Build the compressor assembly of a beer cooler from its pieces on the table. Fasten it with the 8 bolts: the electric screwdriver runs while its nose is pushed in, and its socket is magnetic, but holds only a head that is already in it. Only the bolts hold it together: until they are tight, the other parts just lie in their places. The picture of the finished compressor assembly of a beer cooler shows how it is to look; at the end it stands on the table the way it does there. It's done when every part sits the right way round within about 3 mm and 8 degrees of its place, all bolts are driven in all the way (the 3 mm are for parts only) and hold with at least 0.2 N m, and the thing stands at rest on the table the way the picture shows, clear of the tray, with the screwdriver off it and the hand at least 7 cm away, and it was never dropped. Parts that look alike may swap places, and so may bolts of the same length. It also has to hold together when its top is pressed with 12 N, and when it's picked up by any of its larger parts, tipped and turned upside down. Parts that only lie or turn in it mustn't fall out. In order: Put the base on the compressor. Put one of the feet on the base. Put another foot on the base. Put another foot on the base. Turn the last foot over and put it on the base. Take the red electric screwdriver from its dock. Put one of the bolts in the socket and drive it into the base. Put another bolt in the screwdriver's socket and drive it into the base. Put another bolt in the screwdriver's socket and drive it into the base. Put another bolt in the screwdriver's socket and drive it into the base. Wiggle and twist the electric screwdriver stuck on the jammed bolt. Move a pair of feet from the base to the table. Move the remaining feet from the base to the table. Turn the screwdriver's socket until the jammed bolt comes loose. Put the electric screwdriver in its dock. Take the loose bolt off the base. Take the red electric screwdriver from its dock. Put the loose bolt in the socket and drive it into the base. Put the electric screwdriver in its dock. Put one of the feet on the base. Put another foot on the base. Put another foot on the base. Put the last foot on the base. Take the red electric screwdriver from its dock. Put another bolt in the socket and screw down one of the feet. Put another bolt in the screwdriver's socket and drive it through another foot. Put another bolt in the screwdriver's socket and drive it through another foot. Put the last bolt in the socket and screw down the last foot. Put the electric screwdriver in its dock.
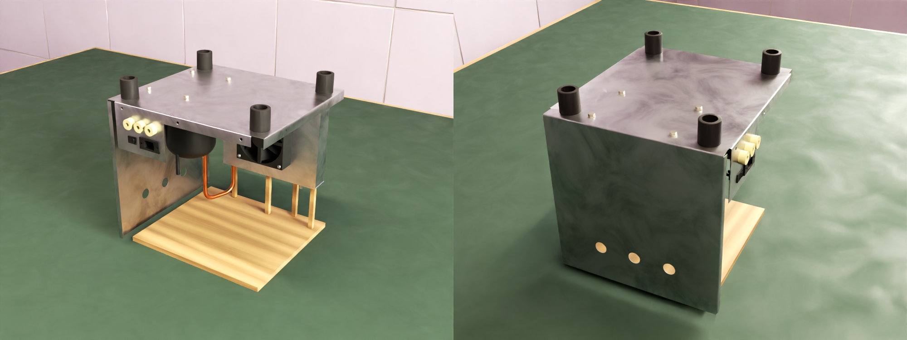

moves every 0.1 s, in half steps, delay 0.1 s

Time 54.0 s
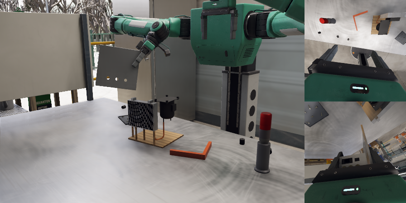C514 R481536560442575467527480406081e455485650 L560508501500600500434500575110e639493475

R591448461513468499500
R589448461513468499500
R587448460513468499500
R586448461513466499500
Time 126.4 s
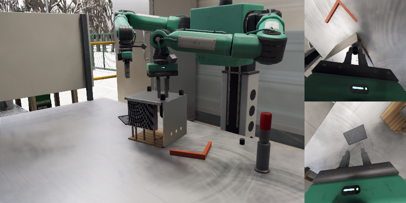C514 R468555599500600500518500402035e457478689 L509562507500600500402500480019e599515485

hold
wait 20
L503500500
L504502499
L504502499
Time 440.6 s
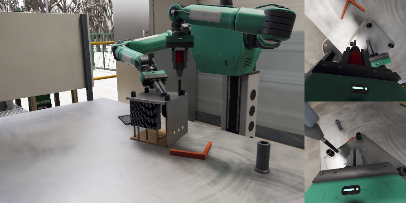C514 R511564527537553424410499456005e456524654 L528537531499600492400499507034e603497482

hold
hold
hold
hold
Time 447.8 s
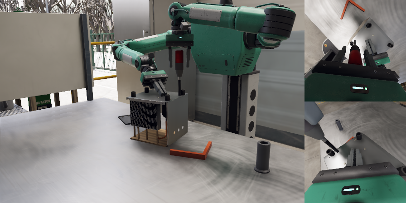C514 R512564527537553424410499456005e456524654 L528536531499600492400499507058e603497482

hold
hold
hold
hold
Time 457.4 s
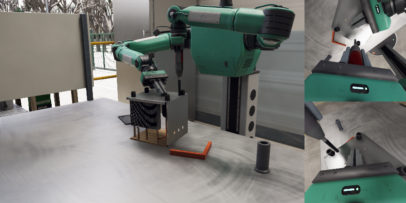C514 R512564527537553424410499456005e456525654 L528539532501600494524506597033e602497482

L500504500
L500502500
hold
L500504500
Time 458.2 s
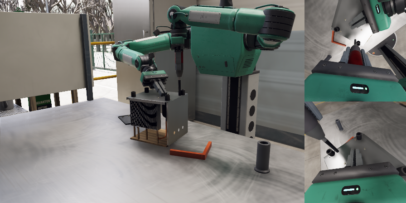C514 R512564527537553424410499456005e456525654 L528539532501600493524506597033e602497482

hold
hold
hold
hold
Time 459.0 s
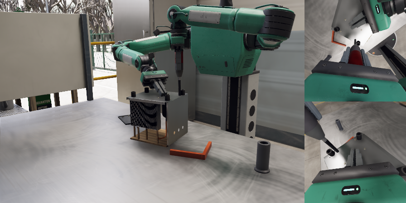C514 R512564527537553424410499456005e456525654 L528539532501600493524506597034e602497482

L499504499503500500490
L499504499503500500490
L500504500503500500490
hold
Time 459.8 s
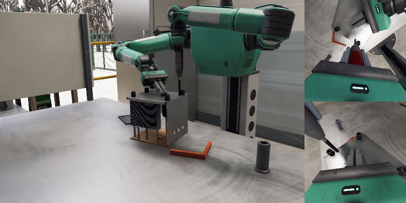C514 R512564527537553424410499456005e456525654 L528539532501600493524506597033e602497482

hold
hold
hold
hold
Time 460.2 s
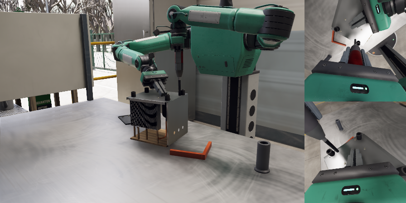C514 R512564527537553424410499456005e456525654 L528539532501600494524506597034e602497482

hold
hold
hold
hold
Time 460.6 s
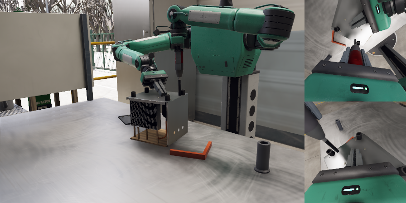C514 R512564527537553424410499456005e456525654 L528539532501600494524506597034e602497482

hold
hold
hold
L500504500501500501500
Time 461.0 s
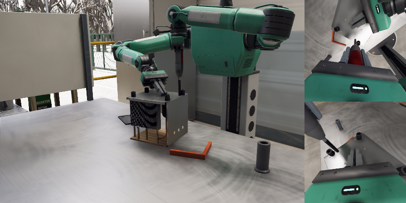C514 R512564527537553424410499456005e456525654 L528539532501600494524506597033e602497482

hold
hold
hold
hold
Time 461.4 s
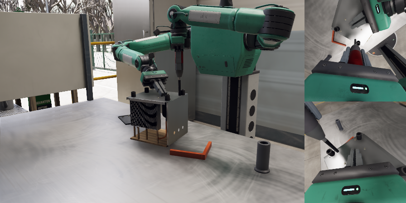C514 R512564527537553424410499456005e456525654 L528539532501600494524506597033e602497482

hold
hold
hold
hold
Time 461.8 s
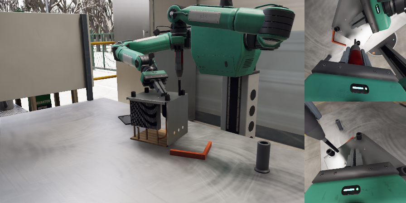C514 R512564527537553424410499456005e456525654 L528539532501600494524506597033e602497482

L499504499503500500500
L497502497506500500500
L499502496506500500500
L499506499
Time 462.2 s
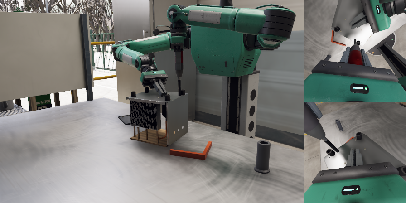C514 R512564527537553424410499456005e456525654 L528539531501600495524504597034e603498482

L499504499
hold
hold
hold
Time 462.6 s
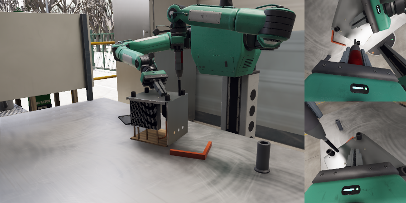C514 R512564527537553424410499456005e456525654 L528539531501600495524505597034e602498482

hold
hold
hold
L499504499506500500500
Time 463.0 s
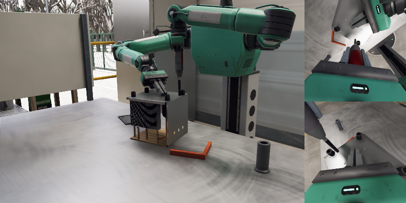C514 R512564527537553424410499456005e456525654 L528539531501600495524504597034e602498482

L497502494508500500500
L499502493
L497502494508500500500
L499502496506500500500
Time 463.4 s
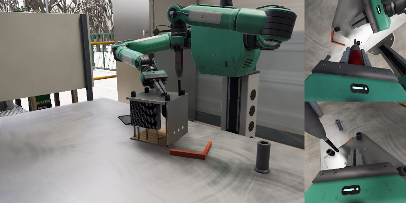C514 R512564527537553424410499456005e456525654 L528538531502600497524503597034e603498482

hold
hold
hold
hold
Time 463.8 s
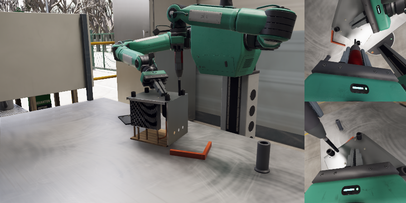C514 R512564527537553424410499456005e456525654 L528538531502600497524503597034e603498482

hold
hold
hold
L500502494508500500500
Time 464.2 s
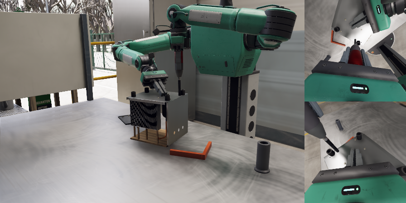C514 R512564527537553424410499456005e456525654 L528538531502600497524503597034e603498482

L500500492511500501500
L500500492
L499500493510498499500
hold
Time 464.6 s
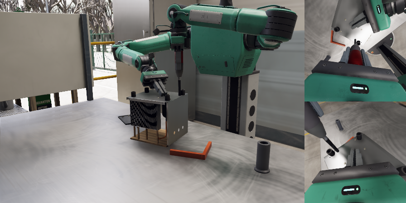C514 R512564527537553424410499456005e456525654 L528538531501600498524502597034e604498481

hold
hold
hold
hold
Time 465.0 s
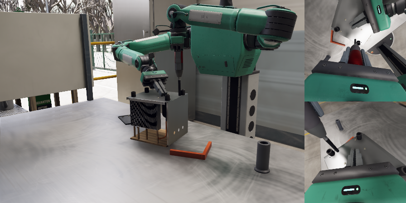C514 R512564527537553424410499456005e456525654 L528538531502600498524501597033e604498481

hold
hold
hold
L500500492513500499500
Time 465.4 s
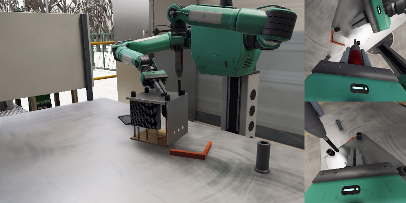C514 R512564527537553424410499456005e456525654 L528538530502600498524501597034e604498481

L499498490514500498500
hold
hold
hold
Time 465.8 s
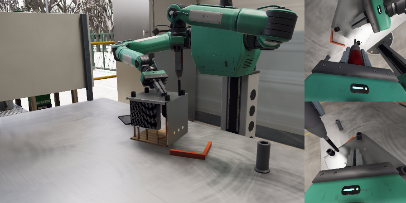C514 R512564527537553424410499456005e456525654 L528538530502600499524500597034e604499481

hold
hold
hold
hold
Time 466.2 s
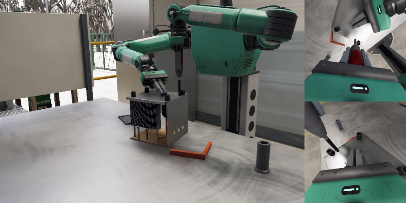C514 R512564527537553424410499456005e456525654 L528538530502600499524500597034e604499481

hold
hold
L499498493513498499500
L499498490516498499500
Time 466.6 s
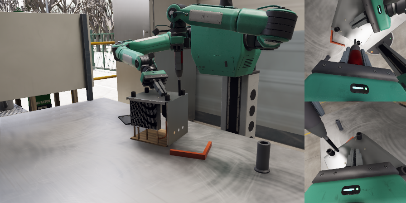C514 R512564527537553424410499456005e456525654 L528538530502600500524500597034e604499481

L498498489517500498500
hold
L499498493
hold
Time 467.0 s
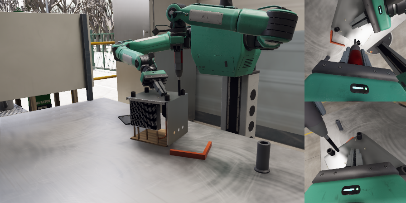C514 R512564527537553424410499456005e456525654 L527538529502600501525499597034e604499481

hold
hold
hold
hold
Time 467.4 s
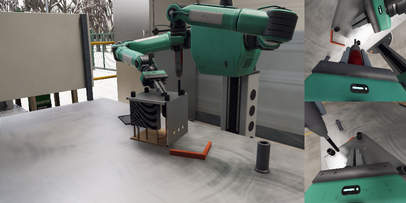C514 R512564527537553424410499456005e456525654 L527538529502600501524499597034e604499481

hold
hold
L500498492517498498500
L501498489520498498500
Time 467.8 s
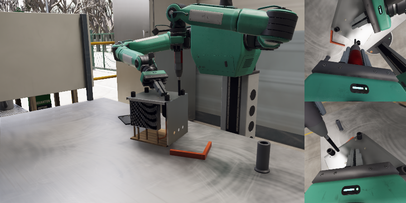C514 R512564527537553424410499456005e456525654 L527538529502600501524498597034e604499481

hold
hold
hold
hold
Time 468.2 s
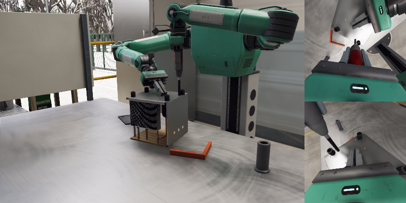C514 R512564527537553424410499456005e456525654 L527538529502600502524497597034e605499481

hold
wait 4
L500498494517498498500
L500498492520498498500
L499496490523500498500
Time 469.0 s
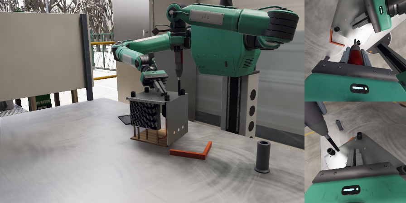C514 R512564527537553424410499456005e456525654 L527538529502600503524497597034e605500481

hold
L500498494
hold
hold
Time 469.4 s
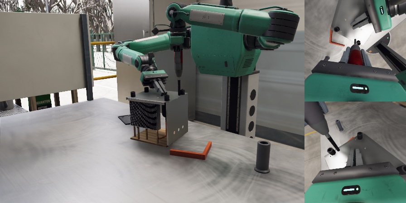C514 R512563527537553424410499456005e456525654 L527538528503600504525496597034e605500481

L500498494520498498500
hold
hold
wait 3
L500498492523498498500
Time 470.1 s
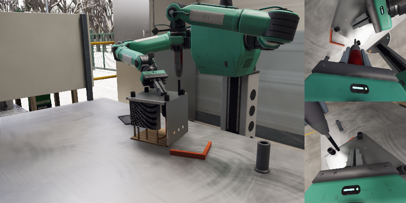C514 R512563527537553424410499456005e456525654 L527538528503600504524496597034e605500481

L499498490526498499500
hold
hold
L502500496523500498500
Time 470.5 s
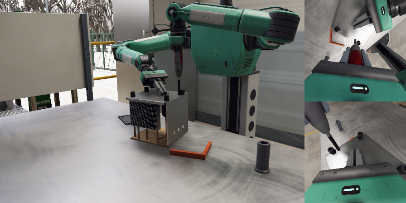C514 R512563527537553423410499456005e456525654 L527537527503600505524494597034e606500480

hold
hold
hold
hold
hold
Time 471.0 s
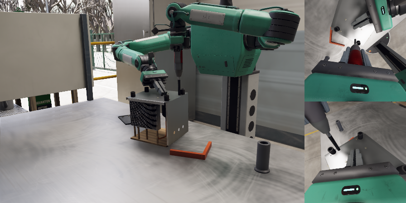C514 R512563527537553424410499456005e456525654 L527537527503600505525494597034e606500480

hold
hold
hold
hold
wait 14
